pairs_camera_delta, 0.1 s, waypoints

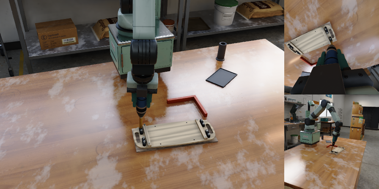R -2 26 982, -3 66 75, -100 -5 0, 36. Camera 1541, 0 -81 -59

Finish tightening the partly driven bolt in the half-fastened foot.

position x=+4 y=+23 z=-18 rotation rx=+9.9 ry=-0.8 rz=+1.2 grip=-9
